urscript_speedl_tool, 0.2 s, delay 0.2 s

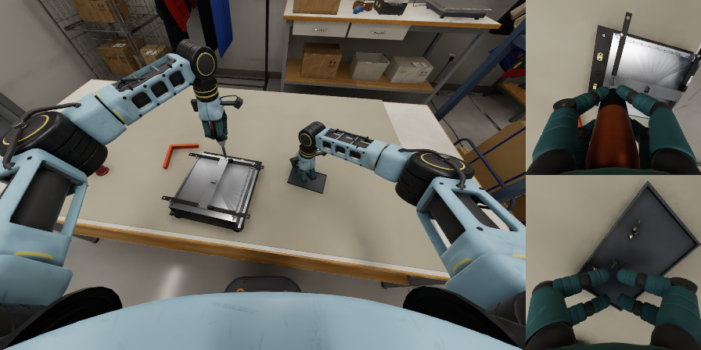R 159 606 422, 1 100 0, 33 0 -95, 7, tips 19 -12 109, 19 12 109, -19 12 109, -19 -12 109. L -144 397 436, 2 100 0, 0 0 -100, 7, tips 21 11 129, 19 -12 130, -19 -3 129, -19 7 130. Base. Head 0 55. Camera 619, 0 82 57, 100 0 0

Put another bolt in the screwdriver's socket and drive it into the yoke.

speedl(in_tool([0.000, 0.000, 0.000, 0.00, 0.00, 0.00]), a=5) # right
rq_move(238) # right
set_thumb([0.000, 0.000, 0.000]) # right
set_index([0.000, 0.000, 0.000]) # right
set_middle([0.000, 0.000, 0.000]) # right
set_ring([0.000, 0.000, 0.000]) # right
speedl(in_tool([-0.001, 0.001, 0.003, 0.00, 0.00, 0.00]), a=5) # left
rq_move(255) # left
set_thumb([0.000, 0.000, 0.000]) # left
set_index([0.000, 0.000, 0.000]) # left
set_middle([0.000, 0.000, 0.000]) # left
set_ring([0.000, 0.000, 0.000]) # left
set_base([0.000, 0.000, 0.00])
set_head([0.00, 0.00])
